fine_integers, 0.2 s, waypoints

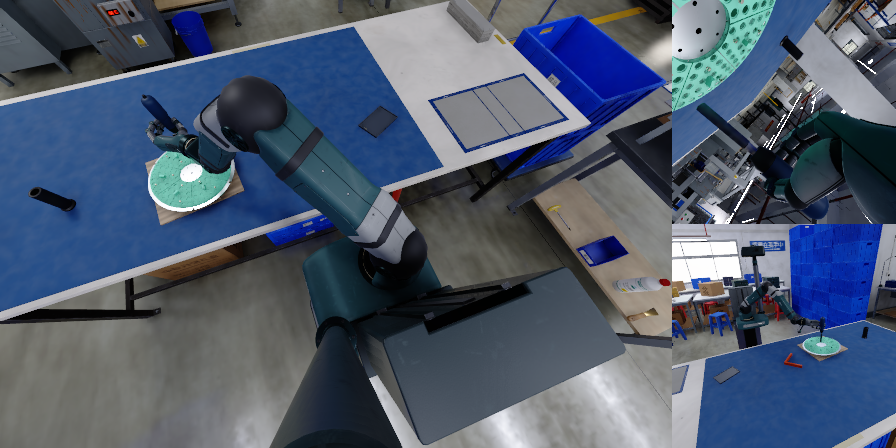R 658 463 205, 100 6 -2, -6 100 0, 24, tips 16 29 123, 21 67 125, 5 68 124. Base. Camera -7 155 725, 34 -12 -93, -33 -95 0
65766,46296,20492,-473,15916,451,2403,1557,2888,12338,2117,6747,12487,462,6835,12446,0,0,0

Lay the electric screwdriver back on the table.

65740,42804,20370,285,17128,507,895,1686,5369,11446,2051,4834,11868,424,6000,12178,-1,-1,-2
